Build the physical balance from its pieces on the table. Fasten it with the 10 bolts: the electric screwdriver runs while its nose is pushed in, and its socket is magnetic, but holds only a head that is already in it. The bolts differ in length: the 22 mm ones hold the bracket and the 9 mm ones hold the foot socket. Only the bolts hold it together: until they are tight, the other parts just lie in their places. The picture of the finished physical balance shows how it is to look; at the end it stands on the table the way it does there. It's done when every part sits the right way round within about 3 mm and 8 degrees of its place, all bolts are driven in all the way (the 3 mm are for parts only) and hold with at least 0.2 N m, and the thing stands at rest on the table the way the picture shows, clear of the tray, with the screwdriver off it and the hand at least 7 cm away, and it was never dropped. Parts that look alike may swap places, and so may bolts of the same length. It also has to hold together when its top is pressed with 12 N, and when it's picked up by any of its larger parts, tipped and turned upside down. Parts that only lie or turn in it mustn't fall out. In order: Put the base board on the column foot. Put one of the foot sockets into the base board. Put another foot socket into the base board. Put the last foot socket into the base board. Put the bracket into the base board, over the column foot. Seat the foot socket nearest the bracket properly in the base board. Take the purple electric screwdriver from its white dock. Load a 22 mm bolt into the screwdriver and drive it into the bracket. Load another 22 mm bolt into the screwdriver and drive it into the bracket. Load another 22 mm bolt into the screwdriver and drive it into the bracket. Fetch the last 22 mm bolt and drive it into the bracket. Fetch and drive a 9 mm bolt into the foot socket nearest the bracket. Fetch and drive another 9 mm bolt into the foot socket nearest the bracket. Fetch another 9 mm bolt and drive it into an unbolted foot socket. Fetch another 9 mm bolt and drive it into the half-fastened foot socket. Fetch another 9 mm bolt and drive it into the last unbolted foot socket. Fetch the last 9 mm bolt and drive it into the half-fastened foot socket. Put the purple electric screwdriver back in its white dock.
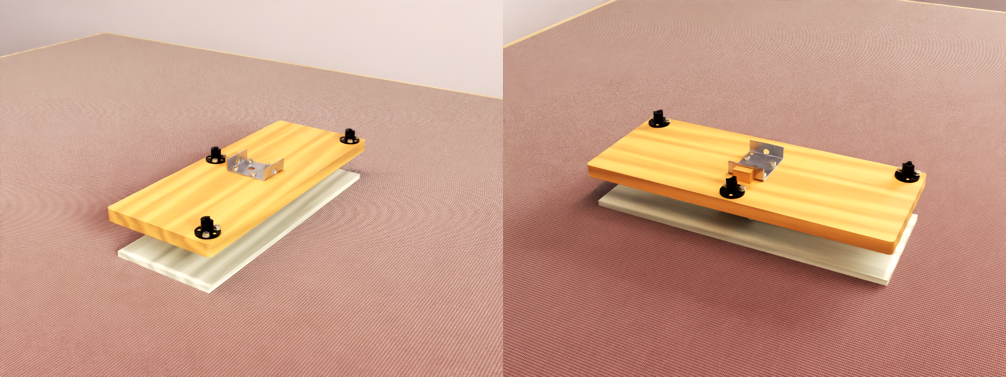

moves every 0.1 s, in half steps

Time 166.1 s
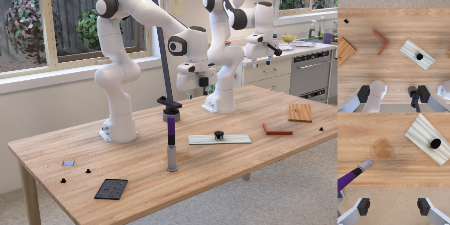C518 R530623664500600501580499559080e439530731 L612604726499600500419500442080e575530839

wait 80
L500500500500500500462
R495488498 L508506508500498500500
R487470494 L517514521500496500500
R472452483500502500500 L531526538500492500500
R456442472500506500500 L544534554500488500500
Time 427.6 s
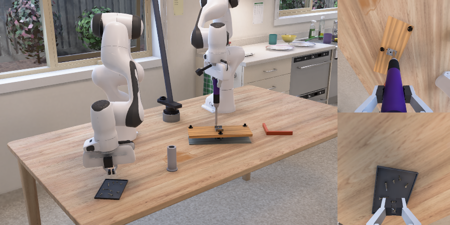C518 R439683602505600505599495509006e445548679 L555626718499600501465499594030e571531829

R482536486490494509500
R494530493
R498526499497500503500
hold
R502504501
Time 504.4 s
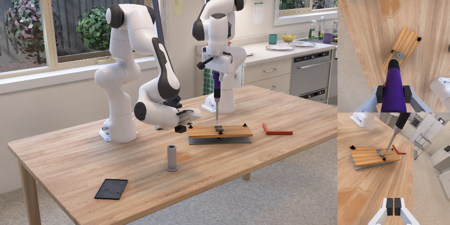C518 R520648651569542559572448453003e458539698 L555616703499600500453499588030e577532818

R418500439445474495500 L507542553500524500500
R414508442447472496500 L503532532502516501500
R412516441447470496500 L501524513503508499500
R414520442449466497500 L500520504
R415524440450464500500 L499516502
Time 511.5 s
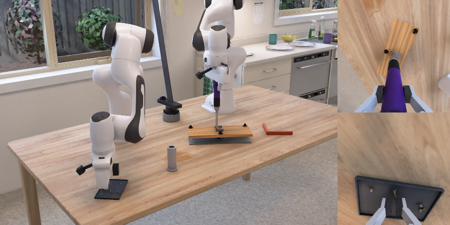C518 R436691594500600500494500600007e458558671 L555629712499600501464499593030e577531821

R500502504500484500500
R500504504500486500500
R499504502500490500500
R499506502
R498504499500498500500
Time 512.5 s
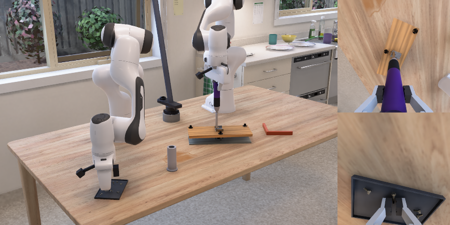C518 R436693594500600500484500599007e457559670 L555629712499600501464499593030e577531821

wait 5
R500502500
hold
R500502500
hold
hold
hold
hold
R500500500500500500493
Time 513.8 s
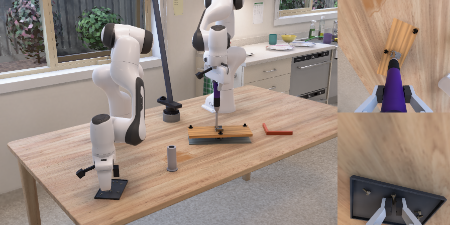C518 R436694594500600500484500599007e457559670 L555629712499600501464499593030e577531821

L500502500
L500506500
L500508500
L500508500
L500506500
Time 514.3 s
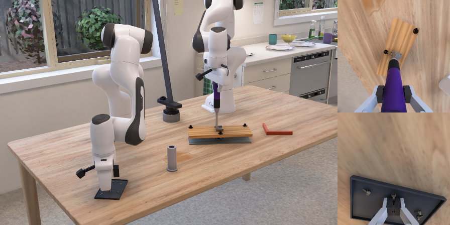C518 R436694594500600500484500599002e457559670 L555631712499600501464499593030e577531820

L500506500
R500494500 L500504500
R500486500 L500504500
R500474500
R500470500
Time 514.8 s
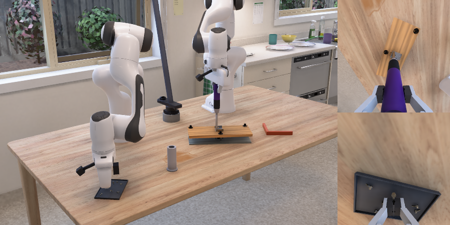C518 R436690595500600500484500599002e456558672 L555631711499600501464499593030e577531819

R499478497
R500492500
hold
hold
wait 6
R503494503500502500500 L501504503
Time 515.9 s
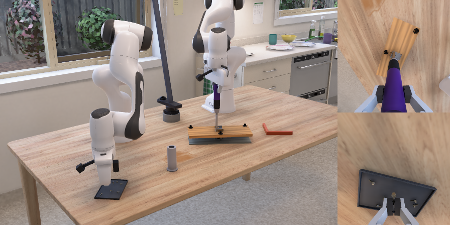C518 R436688594500600500484500599002e456556673 L555631711499600501464499593030e577531819

R513482510500504500500 L501502507
R528464521503512497500 L500502509
R543448537510528493500 L499502506
R554438546510542491500 L500502500
R562438552513548490500 L501502492
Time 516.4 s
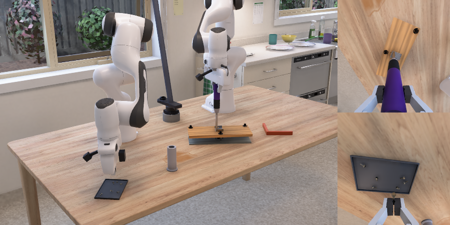C518 R445678602505600504504496600002e456548683 L555631712499600500464500593030e577531821

R567442556517548490500 L502502486
R565448560519548491500
R568452563518548493500 L499502497
R570454564520548494500 L494500504
R575454562522548495500 L490500507
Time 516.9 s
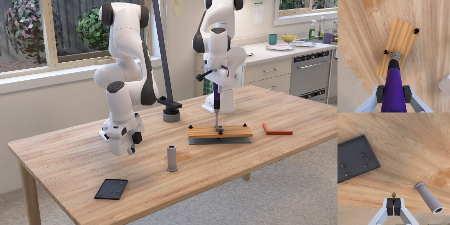C518 R463664617516598514546480586002e451537699 L555631711499600502464498593030e577532818

R575454564522548495500
R576456566524548495500 L500500500
R577462567524548495500 L509500500
R580470571525546498500 L515500500
R579478572527544499500
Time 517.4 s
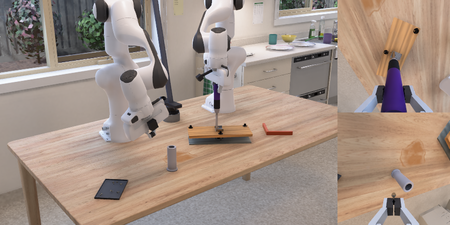C518 R483654634528593524577463552002e442532711 L556631712499600501465499593030e577531820

R577484573529544500500
R573494578529544500500 L496502500
R569504585529544500500 L494502499
R565514586530544502500 L496506500
R563520585531542503500 L498508499
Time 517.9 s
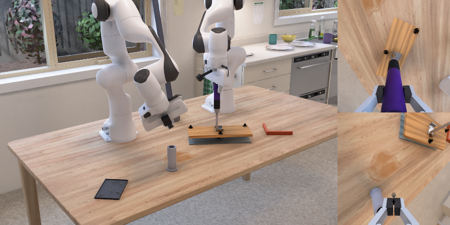C518 R502653655539586534590457506002e440531716 L555631711499600501464499593030e577531819

R559524585533540504500 L500508500
R554526585532540506500 L500508500
R551528582534540506500 L499508502
R551528582534540506500 L499508502
R554528585536538507500
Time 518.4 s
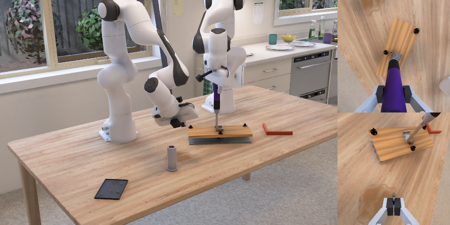C518 R517660677549576542585467459002e447531717 L555632711499600501464499593030e577532819

R556526586536536507500 L500508500
R556530586537534510500
R555536579537534510500
R551550567534528508500
R541558551525522507500e584530493 L502504501
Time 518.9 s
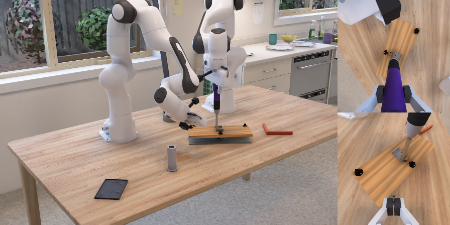C518 R531669698557566549569493428002e461535716 L555632711499600501464499593030e577532819

R528552535514512504500 L501498503
R518538519 L499496502
R508522508
R504510502 L500500500
R504506500
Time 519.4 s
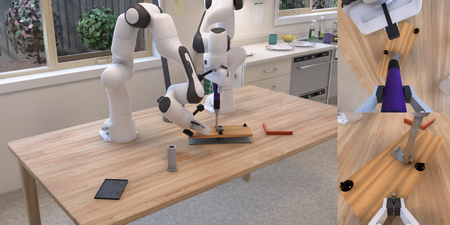C518 R536678703558564550566499424002e472540715 L555631712499600501464499593030e577531819

R504506502
hold
R500504500
hold
R500504500
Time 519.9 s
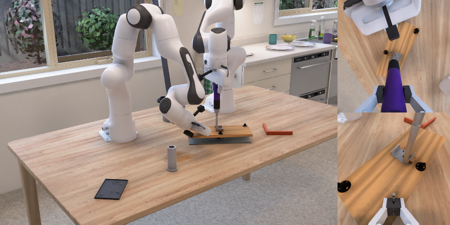C518 R536679703558564550566499425002e474540715 L555631712499600501464499593030e577531819

R500502500
R498504499
hold
R500504500
R500504500500500500500
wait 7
L500504500
L500506500
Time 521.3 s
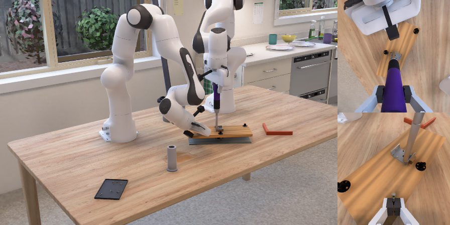C518 R536680703559564550566499424002e474541715 L555631712499600501464499593030e577531819

L500508500
L500508500
L500510500
L500510500
hold
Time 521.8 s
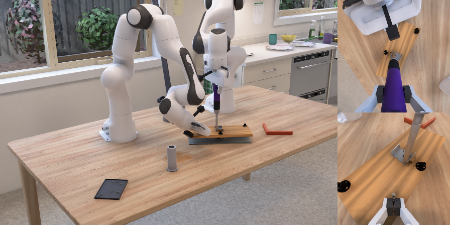C518 R536680703559564550566499424002e474541715 L555632711499600501464499593030e577532818

hold
hold
L500508500
hold
hold
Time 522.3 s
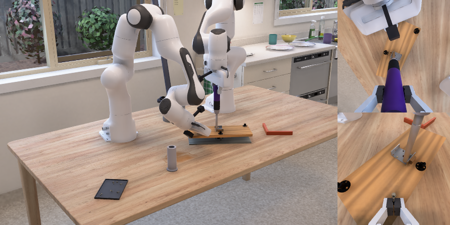C518 R536680703559564550566499424002e474541715 L555633711499600501464499593030e577532818

L501508503
hold
hold
L500508500
hold
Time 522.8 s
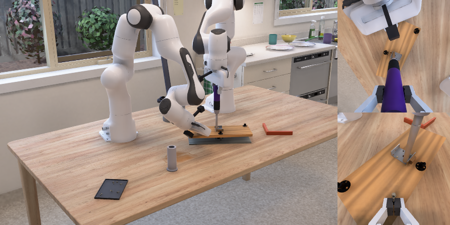C518 R536680703559564550566499424002e474541715 L555633711499600501464499593030e577532818

hold
hold
hold
hold
L499508502
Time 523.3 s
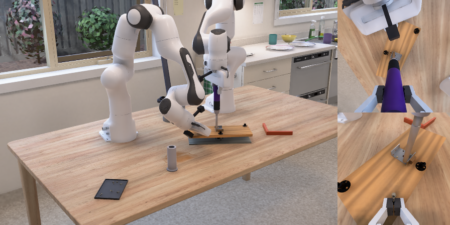C518 R536680703559564550566499424002e474541715 L555633711499600501464499593030e577532818

hold
hold
hold
hold
hold
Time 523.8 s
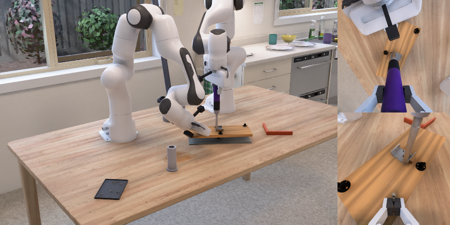C518 R536680703559564550566499424002e474541715 L555633711500600501464499593030e577532818

hold
hold
L502508501
hold
hold
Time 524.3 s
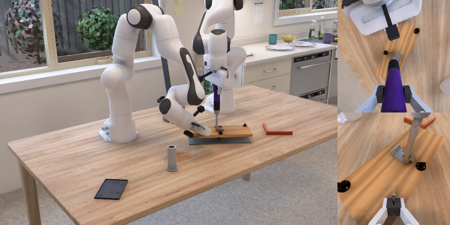C518 R536680703559564550566499424002e474541715 L555633711499600501464499593030e577532818

hold
hold
L500508500
hold
hold
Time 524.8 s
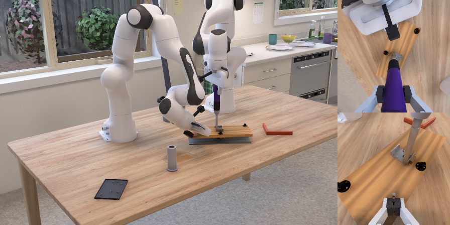C518 R536680703559564550566499424002e474541715 L555633711499600501464499593030e577532818

L499508502
hold
hold
hold
L500508500
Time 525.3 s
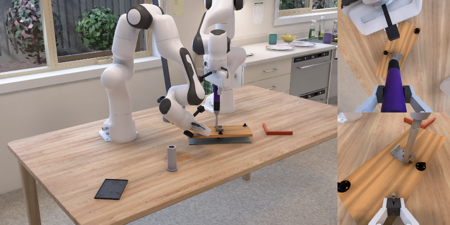C518 R536680703559564550566499424002e474541715 L555633711500600501464499593030e577532818

hold
hold
L501508503
hold
hold
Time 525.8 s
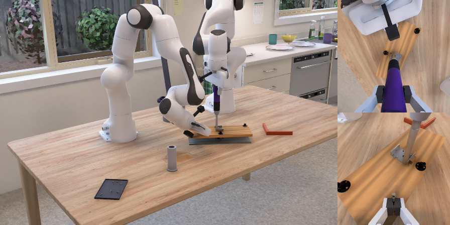C518 R536680703559564550566499424002e474541715 L555634712499600501464499593030e577532818

L500508500
hold
hold
hold
hold
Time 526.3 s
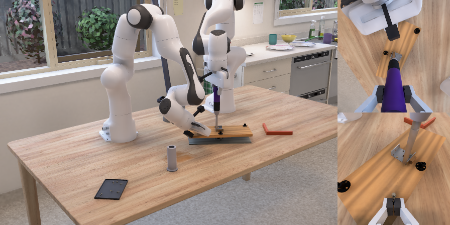C518 R536680703559564550566499424002e474541715 L555634711499600501464499593030e577532818

hold
hold
L500508500
hold
hold
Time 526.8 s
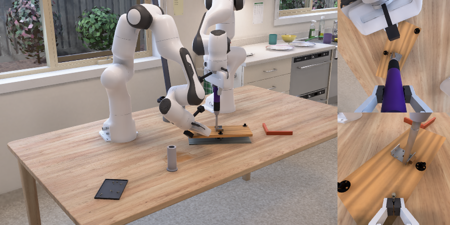C518 R536680703559564550566499424002e474541715 L555634711499600501464499593030e577532818

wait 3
L502506501
L502500501500496500500
L502496501500494500500
L500494500
L500494500
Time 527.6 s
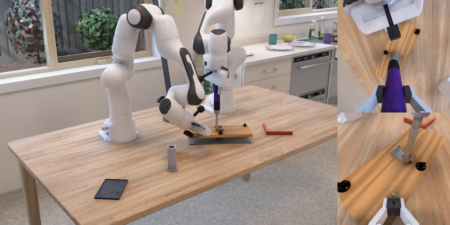C518 R536680703559564550566499424002e474541715 L555633711499600501462499592030e577532818

L500492500
L500488500
L500486500
L500490500
hold
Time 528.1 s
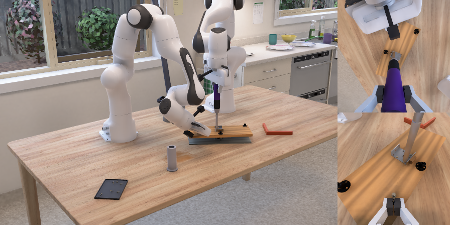C518 R536680703559564550566499424002e474541715 L555631712499600501462499592030e577531819

hold
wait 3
R493490495 L498484499
R488472488 L499464497
R490446474506500492500 L497440488498516499500
R496430459514498484500 L496426474500534500500
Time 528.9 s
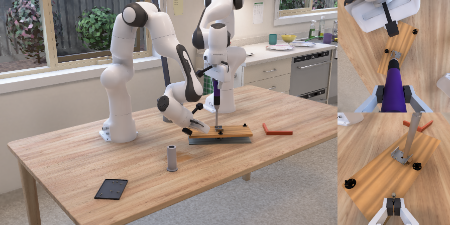C518 R534674700560562550565498424002e468538715 L555625710499600501466499594030e576531821

R516426444522500475500 L493422457500550500500
R537432436529500469500 L495428443500558500500
R552442431531500464500 L493436436500562500500
R555448430532500462500 L493438431500562500500
R553456436528500466500 L494438430499562502500
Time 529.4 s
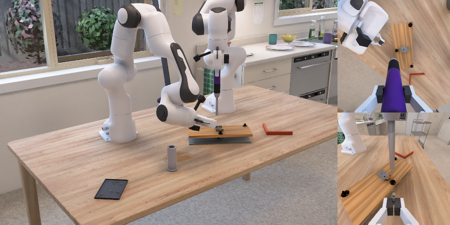C518 R544657684572531562565499424002e469540706 L553606696500600502519498598030e578533812

R547462444526500472500 L496436430499560502500
R537472462519500478500 L495438432500558500500
R525482474514502484500 L492442435498556499500
R513490486 L492460444497544501500
R505496493 L495482456499528502500
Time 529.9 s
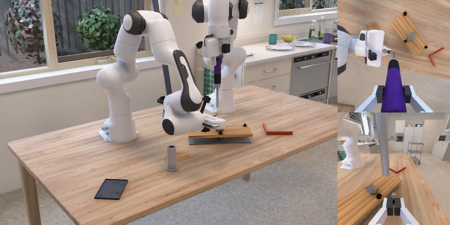C518 R552651675576510565565499424002e475547698 L552591679500600502565499576030e579540795

R501498498501500498500 L496506474500514500500
L497518488
L499514497
L500506500
hold
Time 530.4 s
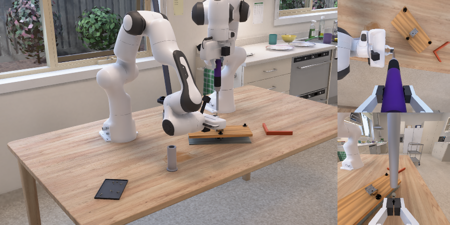C518 R552650675576509565565499424002e475547698 L551594675500600502570499571030e580543792

hold
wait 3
L500500500
L498508499
L497514497
L497516497
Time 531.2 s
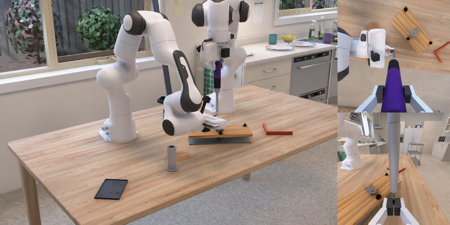C518 R552650675576509565565499424002e475547698 L551596675500600502570499572030e580543791

L498512499
L500508500
L503504499
L503502497
L503500497
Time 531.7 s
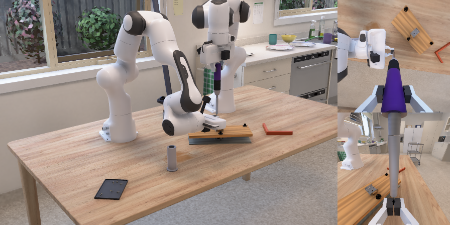C518 R552651675576509565565499424002e475547698 L551598675500600502570499572030e580543791

L500500504
R500498500 L499500508
L493500501
L496502494
L503502497
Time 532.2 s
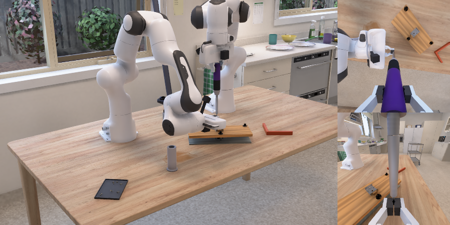C518 R552651675576509565565499424002e475547698 L551598675501600502570498572030e579543791

L507500503
L499500506
L494500504
L495500496
L501502492
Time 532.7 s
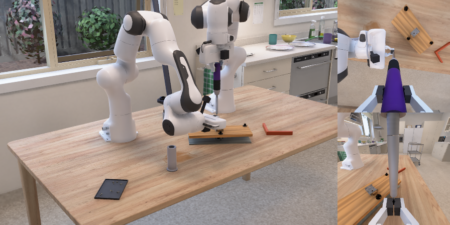C518 R552650675576509565565499424002e475547698 L551598675501600502570498572030e580543792

L503502497
L503502503
hold
L499502502500500500500
hold
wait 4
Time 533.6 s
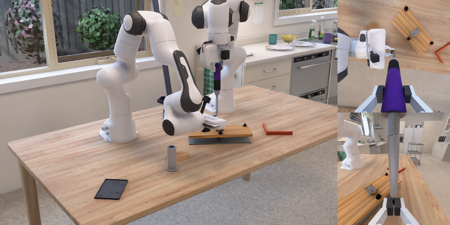C518 R552651675576509565565499424002e475547698 L551598675500600501570499572030e580543792

L500502500500484500500
L500502500500440500500
L500502500500402500500
L500502500500388500500
L501502498500388500500
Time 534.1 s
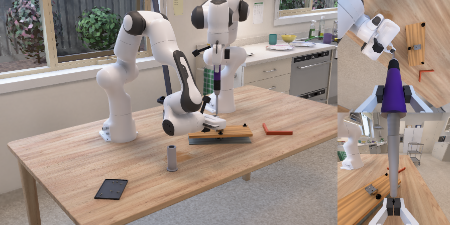C518 R552651675576509565565499424001e475547698 L551598675500600501506499600030e579542792

L501502498500390500500
L501502498500388500500
L498500499500388500500
L498502499500406500500
L498502499500450500500
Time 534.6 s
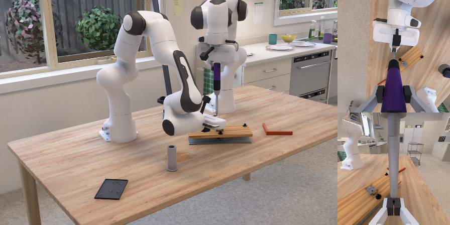C518 R552651675576509565565499424001e475547698 L551598674500600500423500563030e577542793

L501502498499486502500
hold
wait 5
L500502500
hold
L502500501500522500500
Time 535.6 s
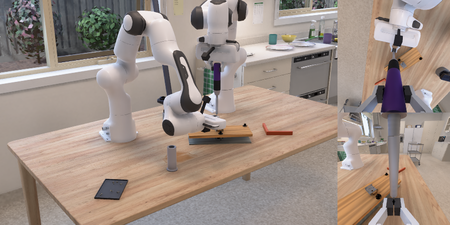C518 R552651675576509565565499424002e475547698 L551598674499600500422499563030e577542793

L502500501500566500500
L502502501500600500500
L498500499500610500500
L498498499500610500500
L500498500499610502500
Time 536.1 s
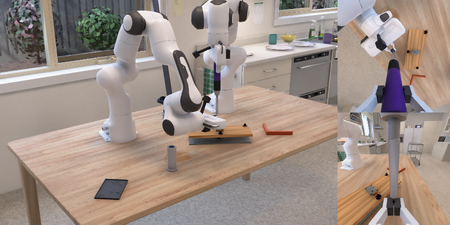C518 R552650675576509565565499424002e475547698 L551598675500600501505499600030e579543792

L500498500499610502500
L500498500500610500500
L500500500500590500500
L500500500500546500500
L501500498500512500500
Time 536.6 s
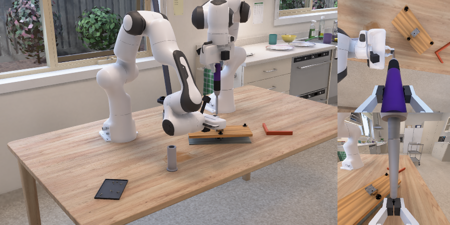C518 R552650675576509565565499424002e475547698 L551598675500600502570499571030e580543791

hold
hold
hold
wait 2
R500500500500500500514
R500500500500500500508
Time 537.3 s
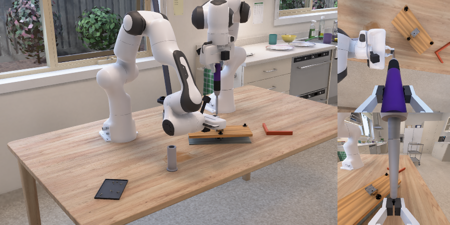C518 R552650675576509565565499424010e475547698 L551598675500600502570498571030e580543791

hold
hold
hold
hold
R498500499
R493504495
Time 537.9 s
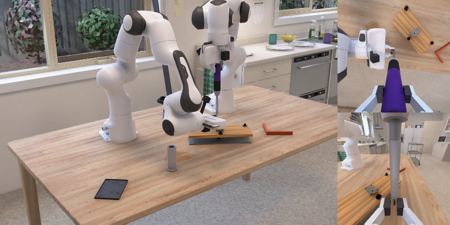C518 R552650674576509565565499424010e475547698 L551598675500600502570499572030e580543791

R489506491
R489506491
R491504491
hold
hold
